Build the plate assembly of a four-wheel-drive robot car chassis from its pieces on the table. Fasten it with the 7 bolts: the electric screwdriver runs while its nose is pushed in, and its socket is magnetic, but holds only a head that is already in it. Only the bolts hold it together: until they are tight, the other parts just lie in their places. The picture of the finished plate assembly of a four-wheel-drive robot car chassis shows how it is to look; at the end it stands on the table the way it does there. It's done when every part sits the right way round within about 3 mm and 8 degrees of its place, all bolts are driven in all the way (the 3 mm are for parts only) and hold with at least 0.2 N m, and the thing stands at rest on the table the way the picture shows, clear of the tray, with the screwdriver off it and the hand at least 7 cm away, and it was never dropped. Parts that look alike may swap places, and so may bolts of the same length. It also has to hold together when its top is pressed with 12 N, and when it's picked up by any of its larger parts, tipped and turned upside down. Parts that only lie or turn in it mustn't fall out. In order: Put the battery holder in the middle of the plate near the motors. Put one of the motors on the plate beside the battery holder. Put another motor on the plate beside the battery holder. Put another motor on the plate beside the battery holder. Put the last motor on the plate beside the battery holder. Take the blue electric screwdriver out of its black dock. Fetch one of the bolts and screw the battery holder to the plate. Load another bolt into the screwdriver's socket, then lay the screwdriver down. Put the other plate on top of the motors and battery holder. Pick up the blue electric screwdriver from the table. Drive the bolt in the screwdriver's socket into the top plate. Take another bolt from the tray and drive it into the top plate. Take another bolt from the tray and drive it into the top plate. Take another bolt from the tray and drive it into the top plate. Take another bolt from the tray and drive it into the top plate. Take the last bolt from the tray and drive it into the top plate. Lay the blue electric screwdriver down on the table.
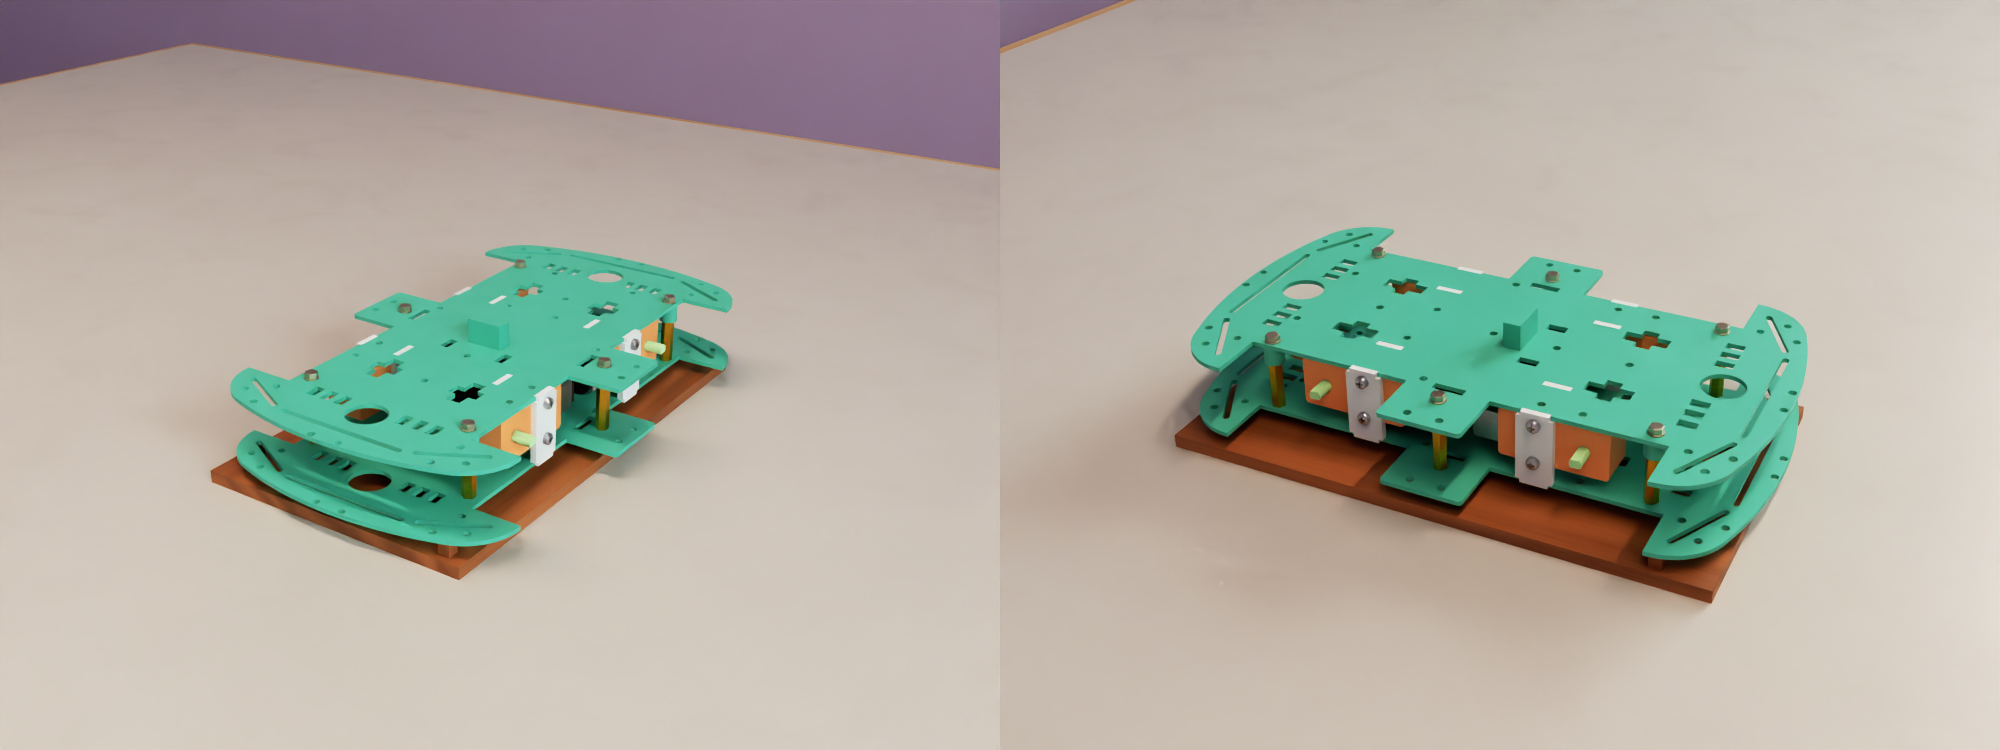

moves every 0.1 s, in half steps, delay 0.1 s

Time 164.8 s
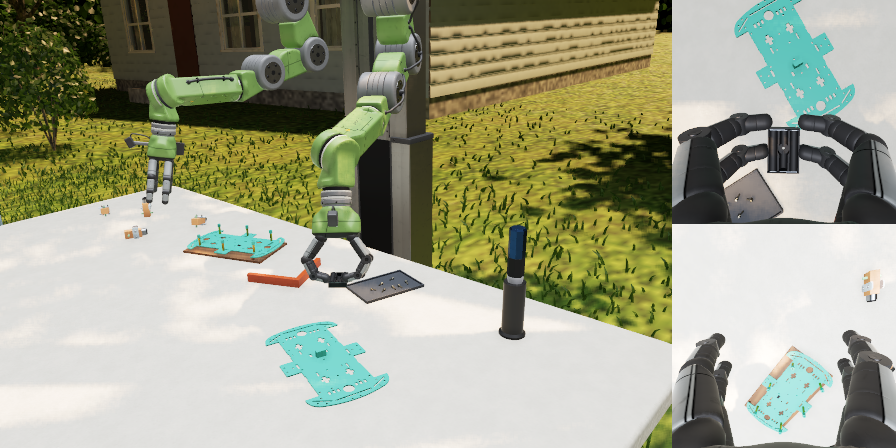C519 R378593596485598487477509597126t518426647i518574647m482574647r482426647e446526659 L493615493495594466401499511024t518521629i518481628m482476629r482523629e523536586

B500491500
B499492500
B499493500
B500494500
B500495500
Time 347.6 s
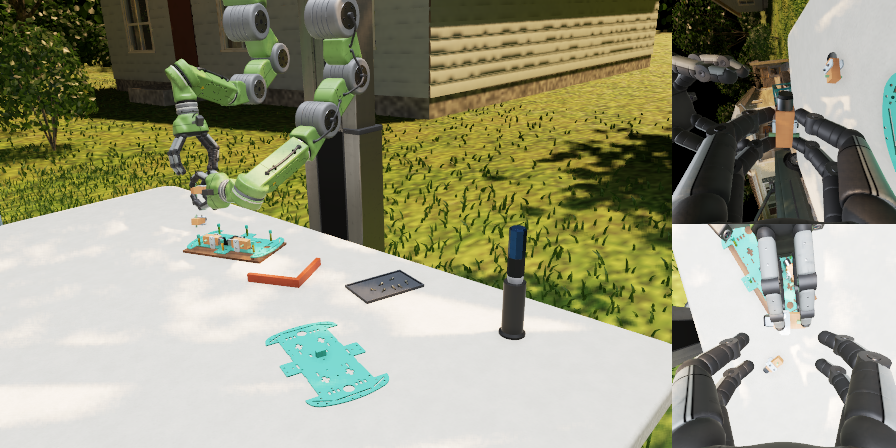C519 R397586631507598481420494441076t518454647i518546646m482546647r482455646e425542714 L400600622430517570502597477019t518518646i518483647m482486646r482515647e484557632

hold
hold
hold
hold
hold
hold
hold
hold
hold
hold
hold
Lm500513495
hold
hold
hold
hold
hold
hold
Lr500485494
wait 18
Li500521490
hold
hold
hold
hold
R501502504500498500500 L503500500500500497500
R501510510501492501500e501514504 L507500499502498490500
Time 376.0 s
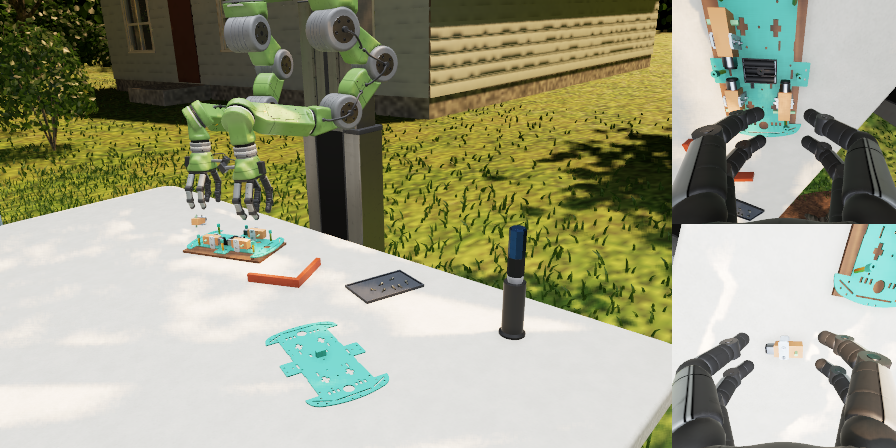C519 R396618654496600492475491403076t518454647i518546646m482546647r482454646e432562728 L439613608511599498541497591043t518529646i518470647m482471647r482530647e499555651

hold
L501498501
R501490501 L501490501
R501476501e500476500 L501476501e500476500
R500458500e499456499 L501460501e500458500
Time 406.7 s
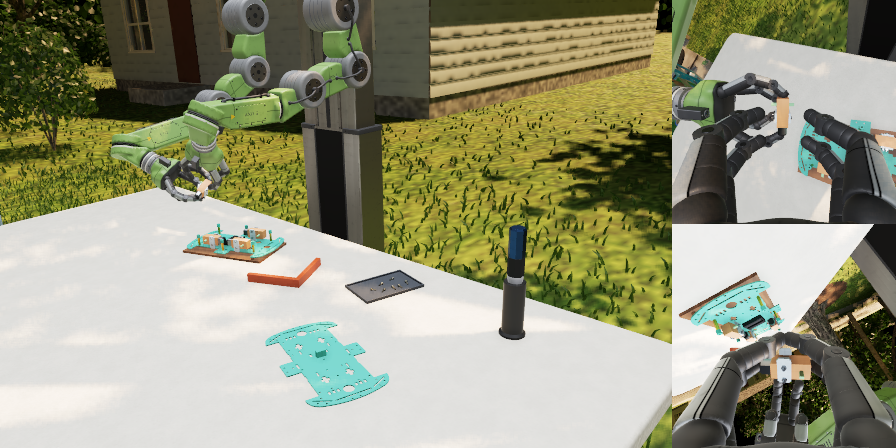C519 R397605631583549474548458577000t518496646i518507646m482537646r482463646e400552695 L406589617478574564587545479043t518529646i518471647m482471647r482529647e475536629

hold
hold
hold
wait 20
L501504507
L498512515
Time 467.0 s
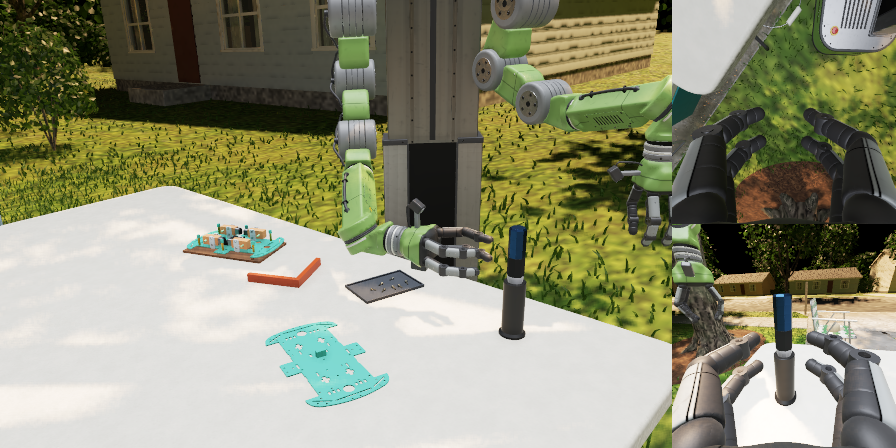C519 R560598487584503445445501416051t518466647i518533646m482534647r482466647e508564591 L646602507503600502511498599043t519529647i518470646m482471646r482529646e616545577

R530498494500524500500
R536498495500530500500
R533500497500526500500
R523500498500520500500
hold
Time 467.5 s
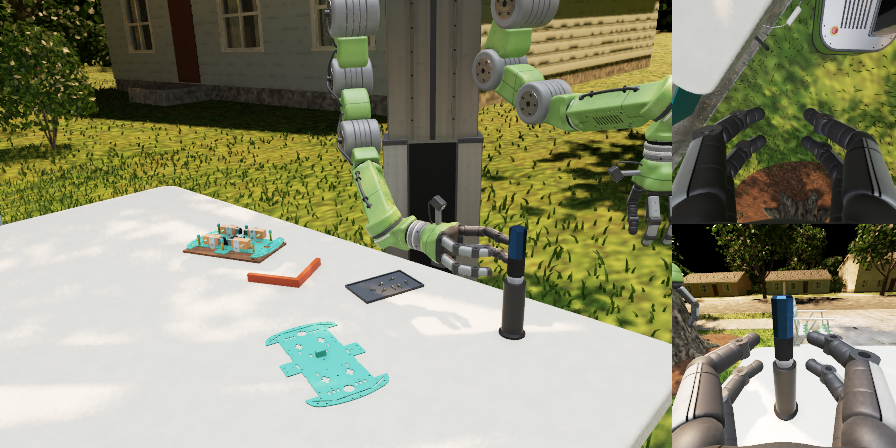C519 R567598485571503430430501429051t518466647i518533646m482534647r482466647e510565598 L646602507503600502511498599043t519529647i518470646m482471646r482529646e616545577

R503500500
hold
hold
hold
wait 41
R501498499
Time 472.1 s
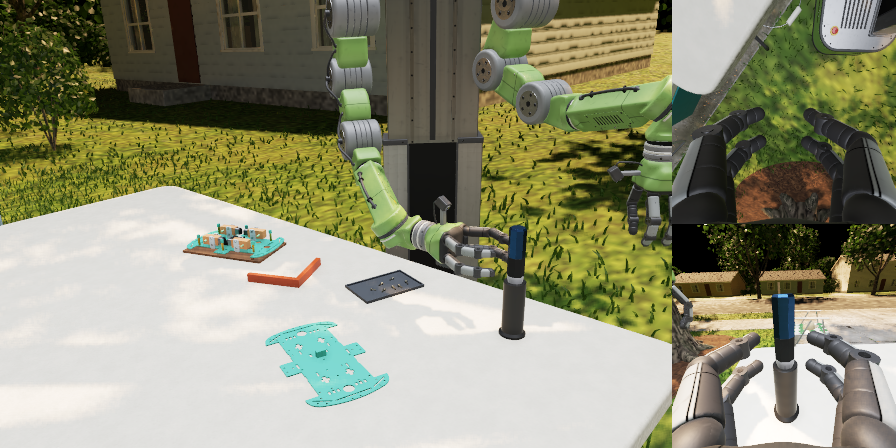C519 R568598485569503428428501431051t518466647i518533646m482534647r482466647e510566599 L646602507503600502511498599043t519529647i518470646m482471646r482529646e616545577

R506498495
R510498488
R515500484
R518498481
R516498482
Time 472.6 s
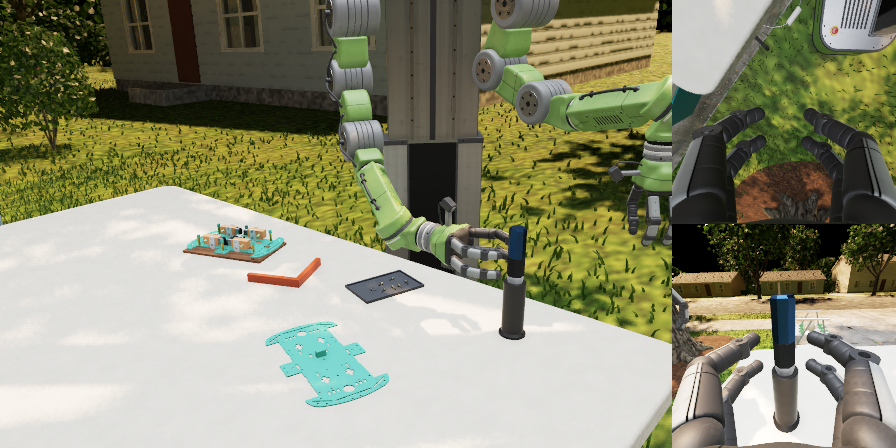C519 R570598482569503428428501431051t518466647i518533646m482534647r482466647e511566596 L646602507503600502511498599043t519529647i518470646m482471646r482529646e616545577

R512498489
R506498495
hold
hold
R500500503
Rt500504500i500497500m500496500r500504500
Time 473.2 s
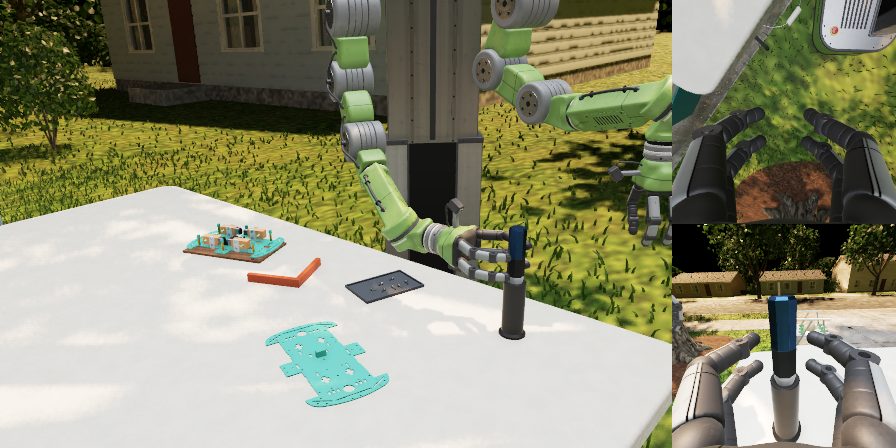C519 R573598479569503428428501431051t518466647i518533646m482534647r482466647e512566593 L646602507503600502511498599043t519529647i518470646m482471646r482529646e616545577

Rt500505500i500496500m500495500r500505500
R499498501t500505500i500496500m500495500r500505500
Rt500504499i500495499m500495499r500505499
Rt500510497i500486497m500486496r500514496
Rt500501500i500499500m500499500r500501500
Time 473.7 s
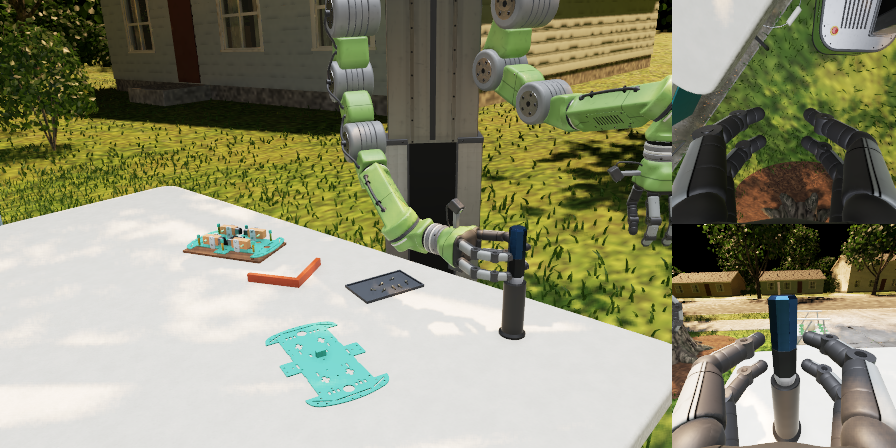C519 R573598479569503428428501431039t518473646i518528646m482527646r482473646e512566592 L646602507503600502511498599043t519529647i518470646m482471646r482529646e616545577

Rt500501501i500501501m500500501r500500501
Rt500499501i500501501m500500501r500499501
Rt500506498i500491498m500491498r500509498
Rt500511496i500482495m500483495r500517495
Rt500516495i500477492m500477492r500523492
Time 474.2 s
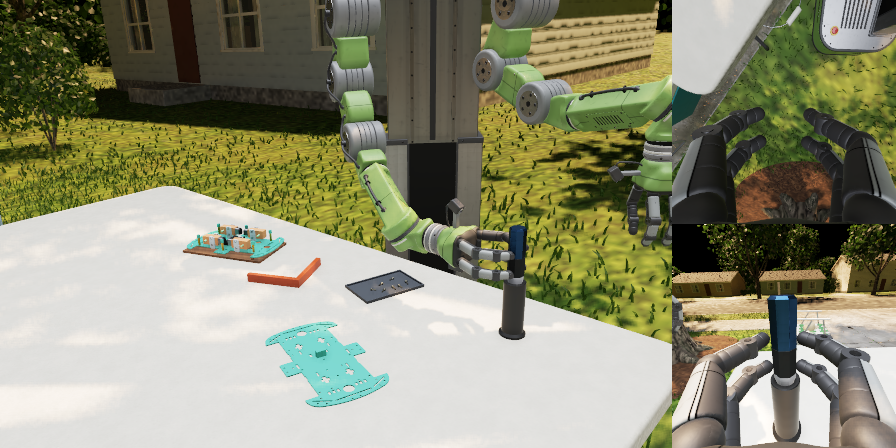C519 R573598479569503428428501431026t518479645i518520645m482521645r482480645e512566592 L646602507503600502511498599043t519529647i518470646m482471646r482529646e616545577

Rt500523490i500468484m500466483r500533483
Rt500525488i500465480m500463479r500537479
Ri500465481
Rr500536480
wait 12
Rt500524489
R499496501 L499496501
R499486501e500486497 L499486501
R497468503e500468497 L499468501e500470500
R500448503e500450497 L500452503e500452500
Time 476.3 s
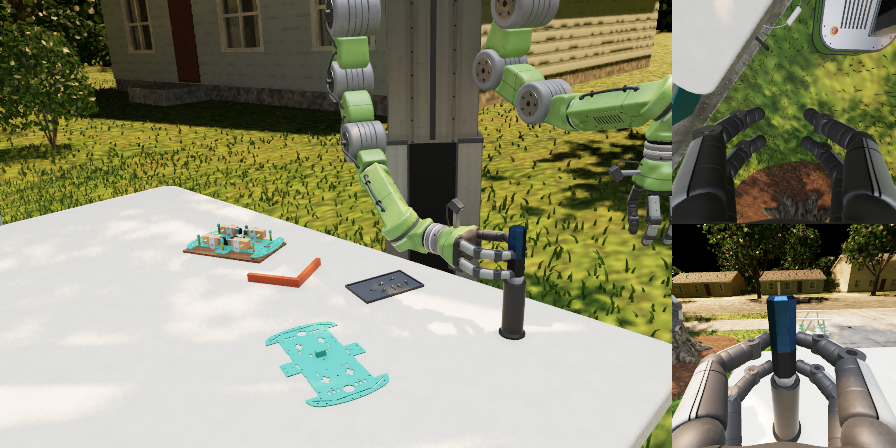C519 R573598479569503428428501431021t518481645i518518644m482519645r482482645e512565592 L646601507503600502511498599043t519529647i518470646m482471646r482529646e616544577

R498444504e500446497 L498446504e500446500
R500444503e500446497 L498446504e500446500
R499452501e500456497 L498454504
R499468501 L499470501
hold
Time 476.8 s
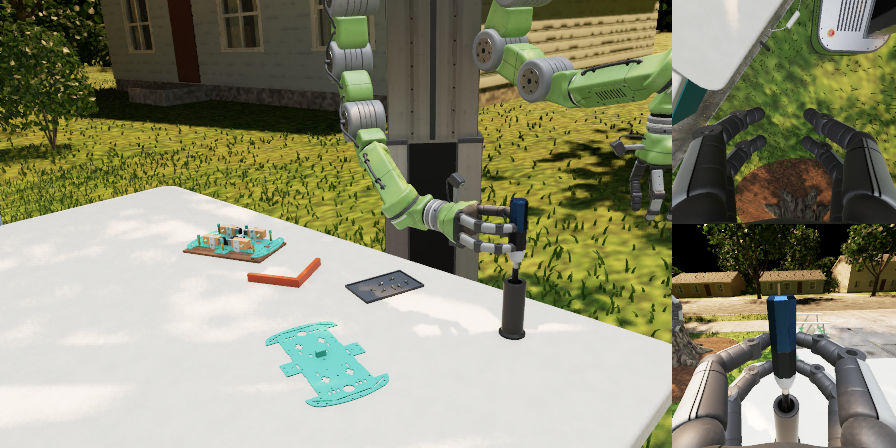C519 R573585479569503428428501431021t518481645i518518644m482519645r482482645e512552592 L646588507503600502511498599043t519529647i518470646m482471646r482529646e616532577

hold
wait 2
R500496503
hold
R499494501
R499490501
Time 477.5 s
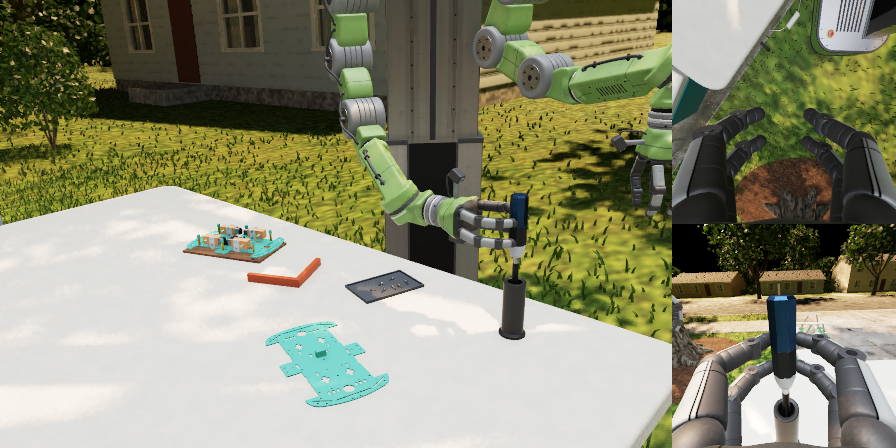C519 R573583479569503428428501431021t518481645i518518644m482519645r482482645e512552593 L646587507503600502511498599043t519529647i518470646m482471646r482529646e616531577

R499476501
R499460501
R499444501
R499436501
R499438501
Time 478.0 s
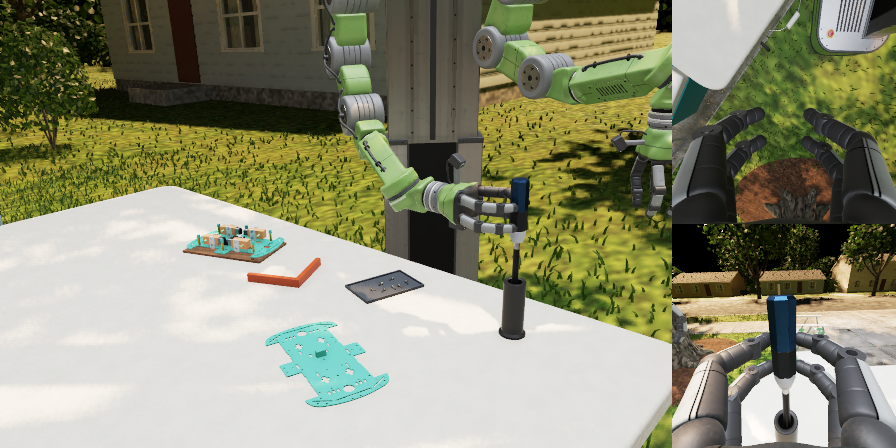C519 R573575479569503428428501431021t518481645i518518644m482519645r482482645e512550595 L646587507503600502511498599043t519529647i518470646m482471646r482529646e616531577

R499454501
R499474501499500499500
R500488503
R500496503
hold
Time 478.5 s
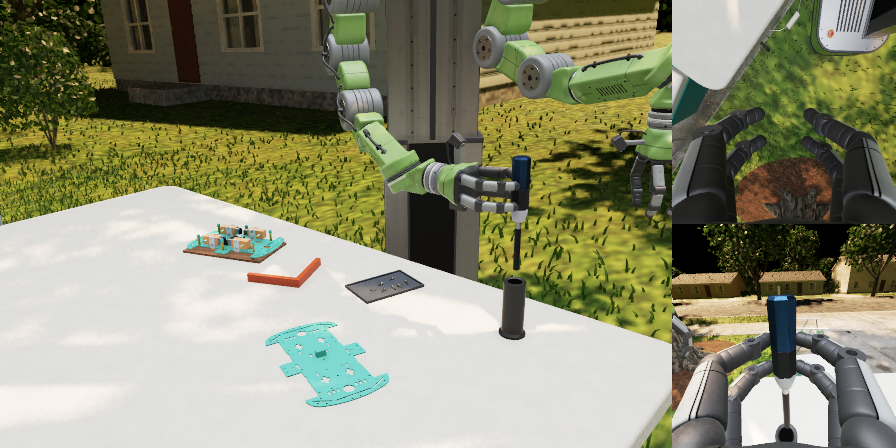C519 R573567479569503428428501431021t518481645i518518644m482519645r482482645e511547597 L646587507503600502511498599043t519529647i518470646m482471646r482529646e616531577

hold
hold
hold
hold
hold
hold
hold
hold
hold
Rr500536479
hold
hold
hold
hold
hold
hold
hold
hold
hold
hold
hold
hold
hold
hold
Rt500523489
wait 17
Lt500503501i500497501m500497501r500503501
Rm500463479 Lt500515503i500486503m500485503r500514503
Lt500529503i500475503m500474503r500525503
Lt500536500i500464500m500464500r500536500
Lt500526498i500473498m500473498r500527498
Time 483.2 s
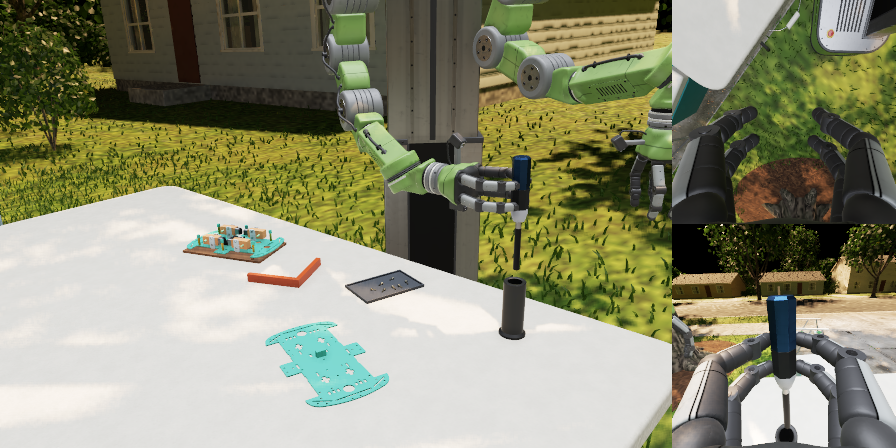C519 R573567479569502428428501431021t518481644i518518644m482519645r482482645e511547597 L646587507503600502511498599072t519545650i518457650m482457650r482543650e616531577

Lt499514497i500481496m500481496r500519496
Lt499507498m500491498r500509498
Lt500505499r500505499
Lt500503499
hold
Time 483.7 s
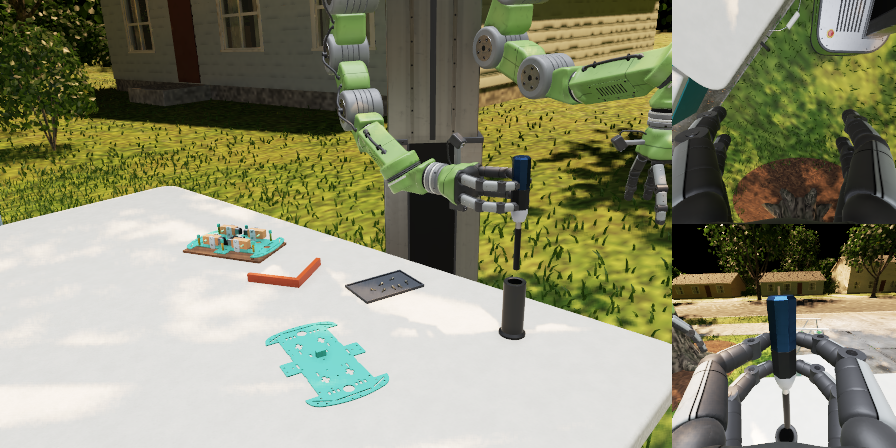C519 R573567479569502428428501431021t518481644i518518644m482519645r482482645e511547597 L646587507503600502511498599126t518574647i518427647m482426647r482574647e616531577

Lt500499500
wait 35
Rm500463478
hold
hold
hold
hold
hold
hold
hold
hold
Rt500523490m500463479
hold
hold
hold
hold
hold
hold
hold
hold
hold
hold
hold
hold
hold
hold
hold
hold
hold
hold
hold
hold
hold
hold
hold
hold
hold
hold
hold
hold
hold
hold
hold
hold
hold
hold
R497498503 Lt500498500i500502500m500502500r500498500
R487500501 L500502500500506500500t500496501i500506502m500506502r500494502
R473502494500502500500 L500508500500514500500t500490503i500515504m500514504r500486504
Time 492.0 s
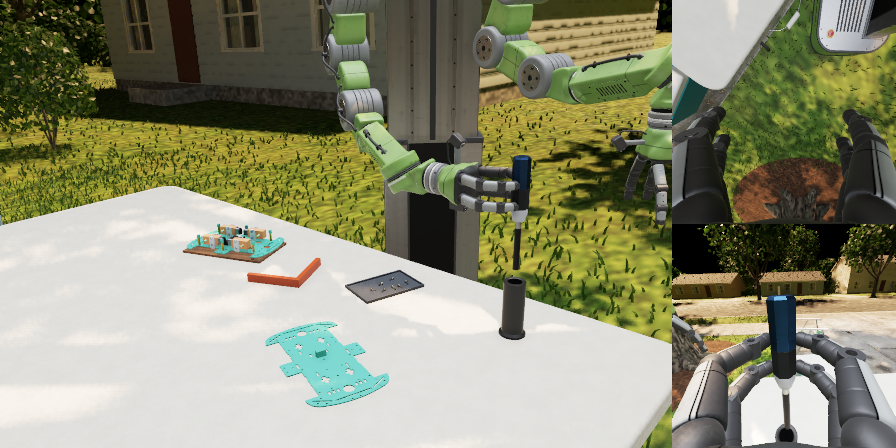C519 R573567479569502428428501431021t518481645i518518644m482519645r482482645e511547597 L646587507503600502511498599126t518574647i518427646m482426647r482574647e616531577

R450504486500506500500 L502516496503526500500t500481504i500530505m500529505r500471505
R426508481500508500500 L502524493504538499500t500476504i500536504m500536504r500464504
R409510477500508500500 L502530490504546499500t500474501i500538499m500539499r500461499
R402510473500510500500t500524489e491496484 L503534492503548500500t500481498i500528495m500529495r500471495
R401508477500510500500 L505532490503548500500t500485496i500519493m500519493r500481493
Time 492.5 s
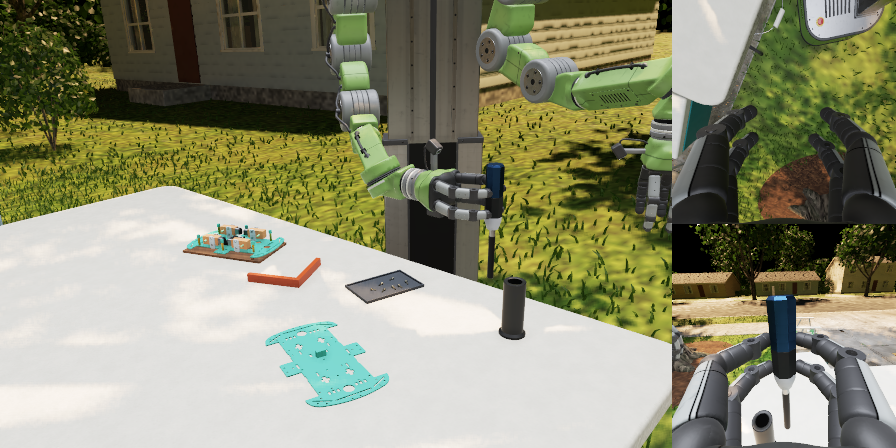C519 R558569475566503425425501434021t518481645i518518644m482519645r482482645e510547596 L647592506504600504536495593063t518545652i518467652m482466652r482534652e617533574

R397508485500510500500 L506530492503550500500t500484492i500513490m500513490r500487490
R397510494500510500500 L505522493504550502500t500484492i500512491m500511491r500489491
R395508498500512500500 L505512493504550502500t500513497i500472500m500472499r500527499
R394508505500512500500 L505506490504550502500t500515495i500473497m500473497r500527497
R395510512500512500500 L505506493504550502500t500506492i500491489m500492489r500508489
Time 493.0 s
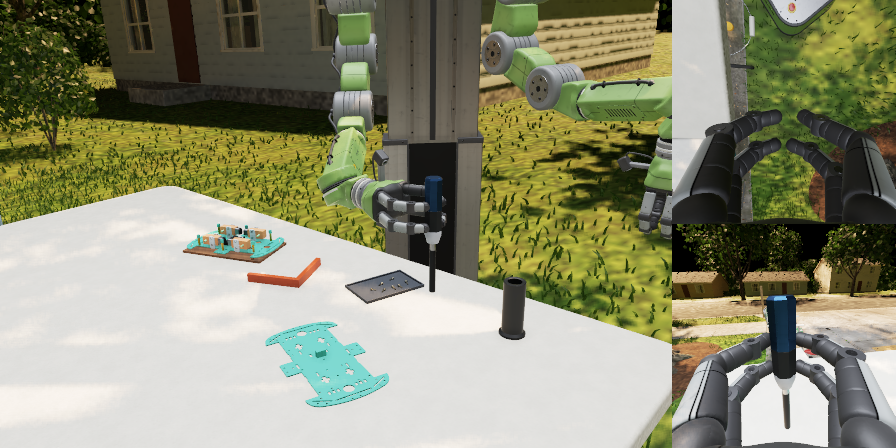C519 R532572470559503419419501441021t518481645i518518644m482519645r482482645e507547593 L649599503504600506573493568024t518525643i518485642m482484642r482515642e618536569

R397510518500510500500 L506504492504550502500t500494489i500501488m500501488r500499488
R399510519500510500500e483496496 L506502492506552503500t500496494i500494499m500494499r500506499
R397510523500512500500 L506500489507556505500t500502498i500496498m500496498r500504498
R400510526500512500500 L506500489507562505500t500497497i500504498m500504498r500496498
R405510527500510500500 L506498489505564506500t500493497i500510496m500510496r500490496
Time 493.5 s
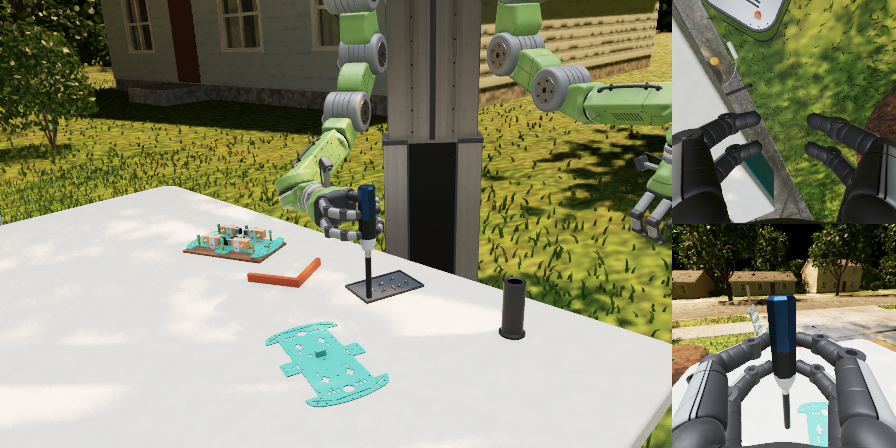C519 R505575474551503414414501449021t518481645i518518644m482519645r482482645e503547593 L651600500505599509596493528048t518531633i518468634m482467634r482532634e620536564

R413508523500510500500 L506498489505562506500t500491498i500509499m500509499r500491499
R431508519 L505496490505548506500t500492500i500511500m500511500r500489500
R454506515500504500500 L503498494506534503500t500490500i500505500m500505500r500495500
R477500507 L500498497501518501500i500505500m500506500r500495500
R493500504501502499500 Lt500503499i500503498m500504498r500497498
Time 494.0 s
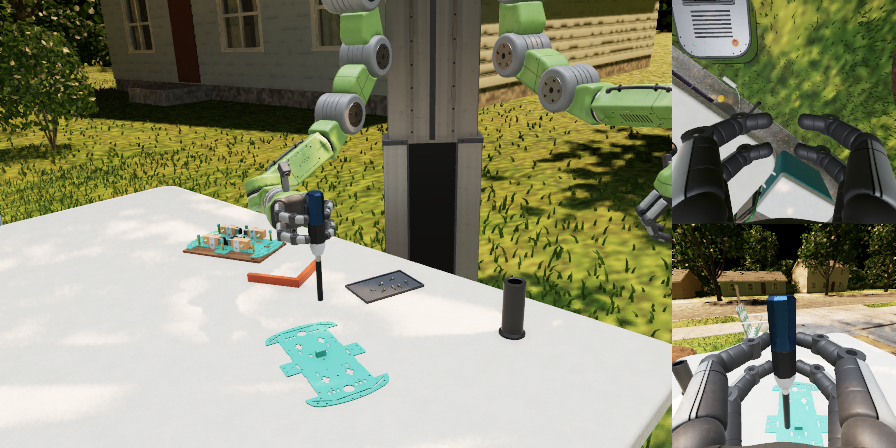C519 R485578479546503411411501454021t518481645i518518644m482519645r482482645e499548592 L653600497505599512598498481022t518519631i518481631m482481631r482519631e622536558

L500498503t500499497i500513494m500513494r500487494
Lt500491493i500521488m500520488r500479488
Lt500487493i500520488m500520488r500480488
Lt500501503i500492505m500492505r500508505 B498498496
Lt500503505 B494492487
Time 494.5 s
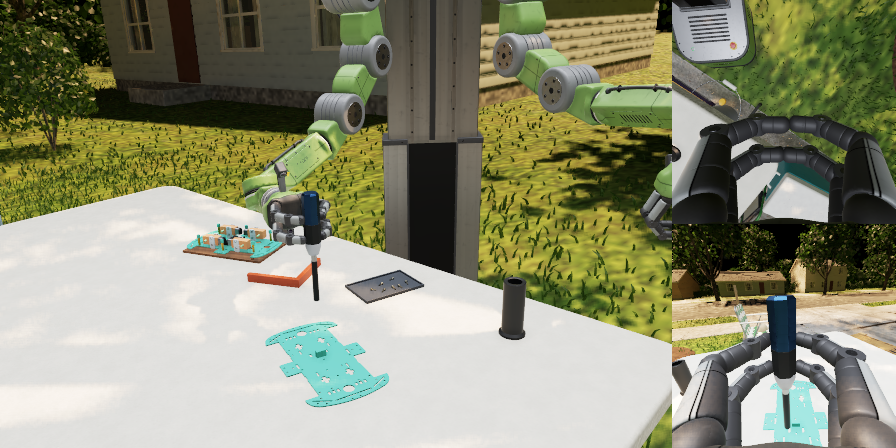C519 R484578479545504411411502455021t518481645i518518644m482519645r482482645e499548592 L653600497505599512598498479000t518511625i518498623m482494625r482506625e622536559

Lt500503504 B489485474
Li500495503r500504502 B483477462
B477471450
B471465440
B467461432
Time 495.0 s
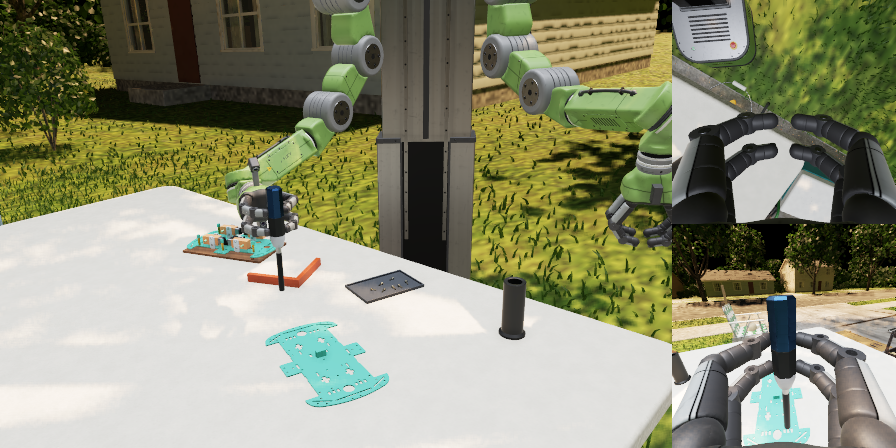C519 R463578494536504407407502464021t518481645i518518644m482519645r482482645e488548606 L632601495506599511595498469012t518514630i518486631m482486630r482514630e607536561

B464458426
B463456421
B461454418
B461454417
B461455419
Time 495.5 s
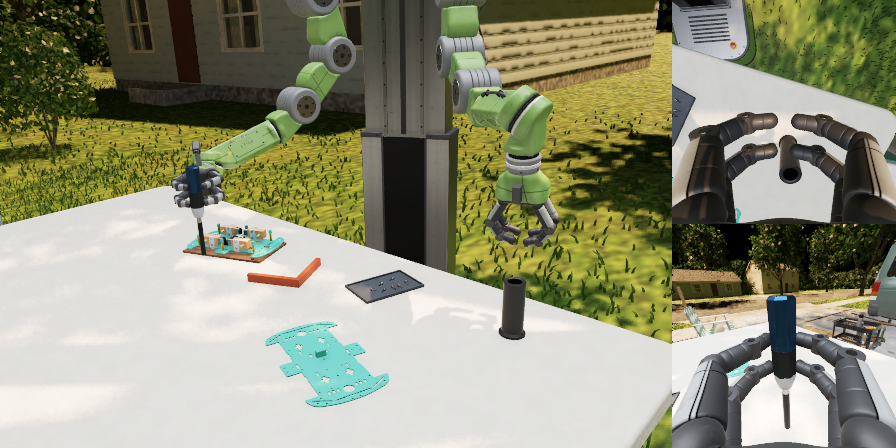C519 R414578546510504401401502490021t518481645i518518644m482519645r482482645e469548647 L578600502509599509583498445012t518514630i518486631m482486630r482514630e572536571

B464457424
B466460430
B470464437
B475470446
B481476457
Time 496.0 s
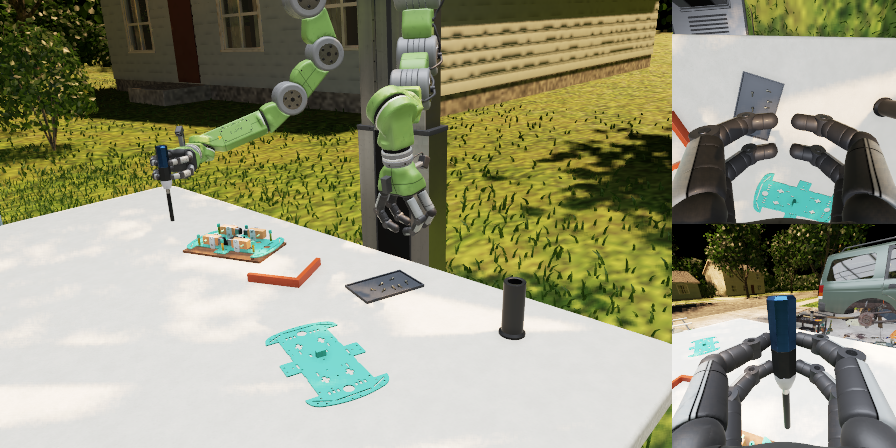C519 R381578609484503401401502516021t518481645i518518644m482519645r482482645e461548691 L528600524511599506566497425012t518514630i518486631m482486630r482514630e540536591

B486482469
B492489482
hold
hold
hold
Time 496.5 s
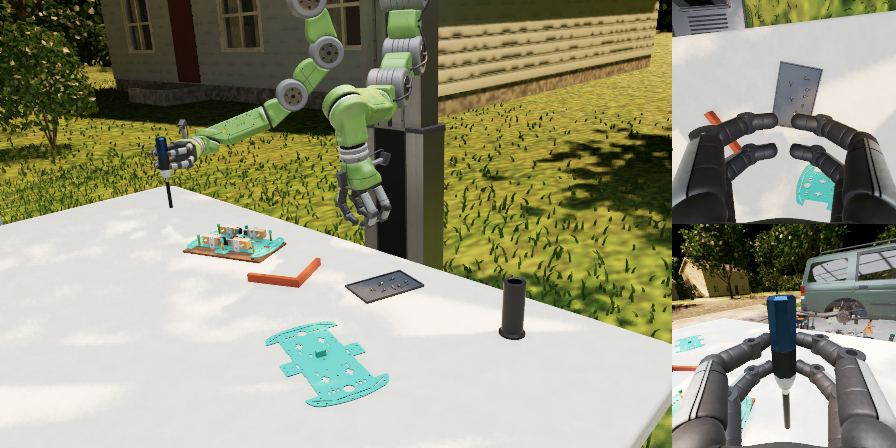C519 R374578634474503403403502526021t518481645i518518644m482519645r482482644e461548708 L511600535512599505558497419012t518514630i518486631m482486630r482514630e530536600

hold
R503496506
hold
hold
hold
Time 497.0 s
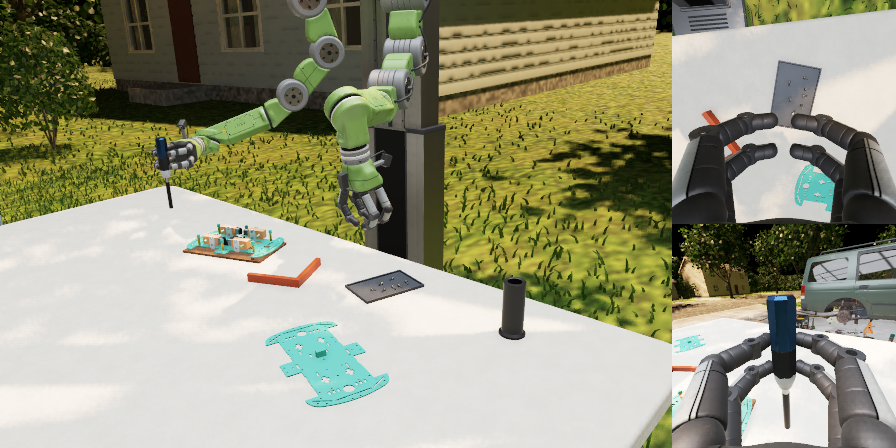C519 R374578633474504404403502526021t518481645i518518644m482519645r482482644e461548708 L512600534512599506559498419012t518514630i518486631m482486630r482514630e530536600

hold
hold
hold
hold
hold
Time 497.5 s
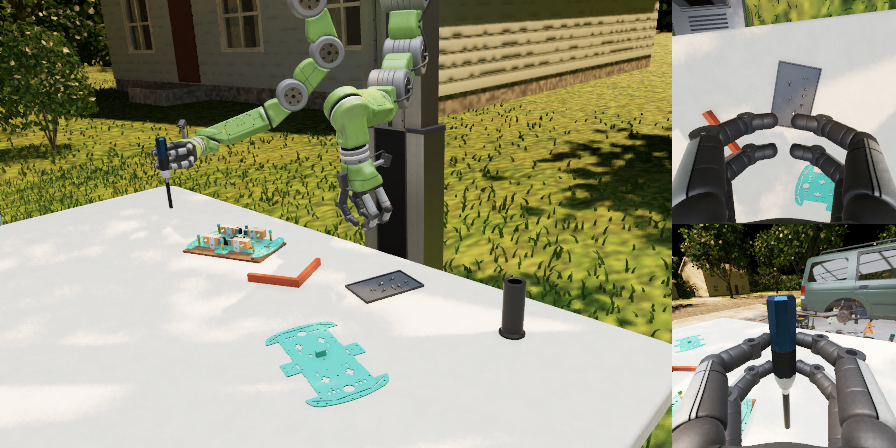C519 R374578633474504403403502526021t518481645i518518644m482519645r482482644e461548708 L512600534512599506559498419012t518514630i518486631m482486630r482514630e530536600

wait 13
Ri499466482
Ri499466482
Ri499466482
Ri499466482
Ri499466482r499536479
Ri499466482r499536479
Ri499466482r499536479
Ri499466482r499536479
Ri499466482r499536479
Ri499466482r499536479
Ri499466482r499536479
Ri499466482r499536479
Ri499466482r499536479
Ri499466482r499536479
Ri499466482r499536479
Ri499466482r499536479
Ri499466482r499536479
Ri499466482r499536479
Ri499466482r499536479
Ri499466482r499536479
Ri499466482r499536479
Ri499466482m499464479r499536479
Ri499466482m499464479r499536479
Ri499466482m499463479r499536479
Ri499466482m499464479r499536479
Ri499466482m499464479r499536479
Ri499466482m499464479r499536479
Ri499466482m499464479r499536479
Ri499466482r499536479
Ri499466482r499536479
Ri499466482r499536479
Ri499466482r499536479
Ri499466482m499464480r499536479
Ri499466482m499464480r499536479
Ri499466482r499536479
Ri499466482r499536479
Ri499466482r499536479
Ri499466482r499536479
Ri499466482m499464480r499536479
Ri499466482m499464480r499536479
Ri499466482m499464480r499536479
Ri499466482m499464480r499536479
Ri499466482m499464480r499536479
Ri499466482m499464480r499536479
Ri499466482m499464480r499536479
Ri499466482m499464480r499536479
Ri499466482m499464480r499536479
Ri499466482m499464480r499536479
Ri499466482m499464480r499536479
Ri499466482m499464480r499536479
Ri499466482m499464480r499536479
Ri499466482m499464480r499536479
Ri499466482m499464480r499536479
Ri499466482m499464480r499536479
Ri499466482m499464480r499536479
Ri499466482m499464480r499536479
Ri499466482m499464480r499536479
Ri499466482m499464480r499536479
Ri499466482m499464480r499536479
Ri499466482m499464480r499536479
Ri499466482m499464480r499536479
Ri499466482m499464480r499536479
Ri499466482m499464480r499536479
Ri499466482m499464480r499536479
Ri499466482m499464480r499536479
Ri499466482m499464480r499536479
Ri499466482m499464480r499536479
Ri499466482m499464480r499536479
Ri499466482m499464480r499536479
Ri499466482m499464480r499536479
Ri499466482m499464480r499536479
Ri499466482m499464480r499536479
Ri499466482m499464480r499536479
Ri499466482m499464480r499536479
Ri499466482m499464480r499536479
Ri499466482m499464480r499536479
Ri499466482m499464480r499536479
Ri499466482m499464480r499536479
Ri499466482m499464480r499536479
Ri499466482m499464480r499536479
Ri499466482m499464480r499536479
Ri499466482m499464480r499536479
Ri499466482m499464480r499536479
Ri499466482m499464480r499536479
Ri499466482m499464480r499536479
Ri499466482m499464480r499536479
Ri499466482m499464480r499536479
Ri499466482m499464480r499536479
Ri499466482m499464480r499536479
Ri499466482m499464480r499536479
Ri499466482m499464480r499536479
Ri499466482m499464480r499536479
Ri499466482m499464480r499536479
Ri499466482m499464480r499536479
Ri499466482m499464480r499536479 L503502503
Ri499466482m499464480r499536479 L508512503500498500500
Ri499466482m499464480r499536479 L517528506500496500500
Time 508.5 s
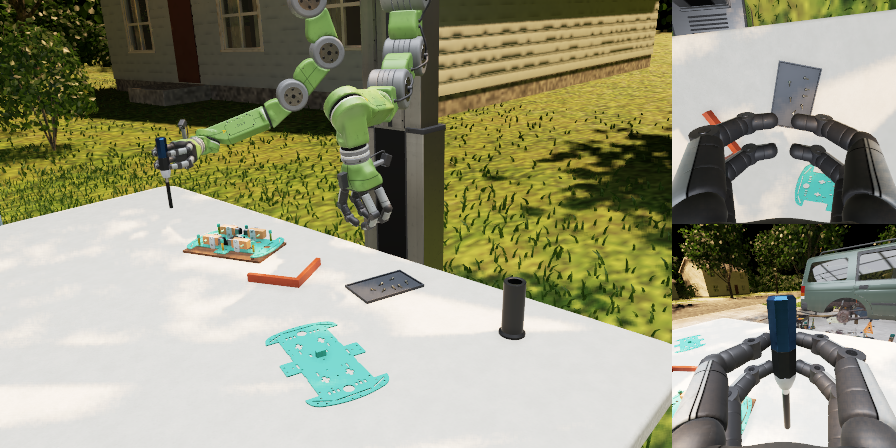C519 R374578633474504403403502526021t518481645i518518644m482519645r482482644e461548708 L512600534512599505559498419012t518514630i518486631m482486630r482514630e530536600

Ri499466482m499464480r499536479 L526550511500492500500
Ri499466482m499464480r499536479 L535566514500488500500
Ri499466482m499464480r499536479 L538576515500486500500
Ri499466482m499464480r499536479 L535572512500488500500
Ri499466482m499464480r499536479 L529554508500490500500
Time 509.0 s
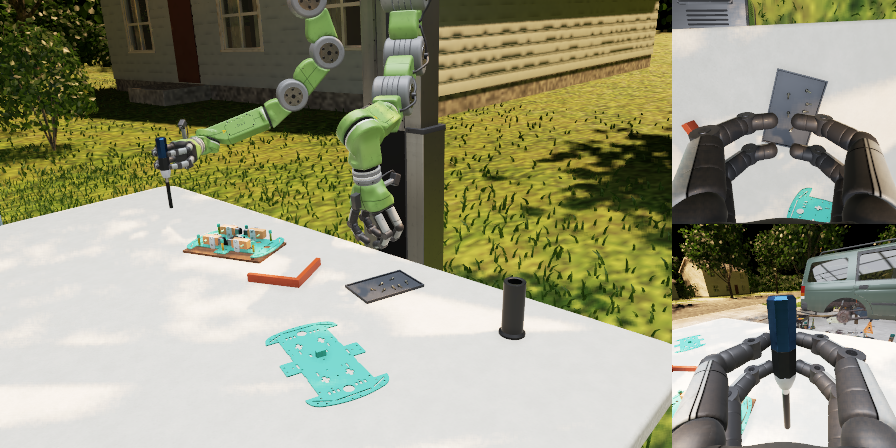C519 R374578633474504403403502526021t518481645i518518644m482519645r482482644e461548708 L518614536511599507565498424012t518514630i518486631m482486630r482514630e533541602

Ri499466482m499464480r499536479 L518534505497494500500
Ri499466482m499464480r499536479 L508514503
Ri499466482m499464480r499536479 L504504504
Ri499466482m499464480r499536479
Ri499466482m499464480r499536479
